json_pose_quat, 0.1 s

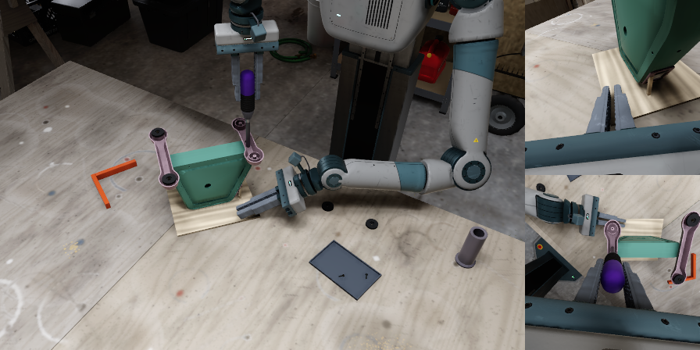R 511 -106 343, -1 -1 -100, 66 -75 0, 33. L 584 -80 22, 56 -69 -46, -78 -63 -1, 8. Base. Camera 1266 411 976, -61 -38 -70, -53 84 0
{"right": {"position": [0.511, -0.106, 0.343], "rotation": [0.004, 0.936, 0.353, -0.005], "gripper": 0.033}, "left": {"position": [0.584, -0.080, 0.022], "rotation": [0.223, 0.769, -0.369, 0.471], "gripper": 0.008}, "base": [0.000, 0.000, 0.000]}

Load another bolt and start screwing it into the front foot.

{"right": {"position": [0.513, -0.107, 0.346], "rotation": [0.003, 0.936, 0.353, 0.000], "gripper": 0.023}, "left": {"position": [0.581, -0.076, -0.010], "rotation": [0.207, 0.790, -0.376, 0.438], "gripper": 0.009}}
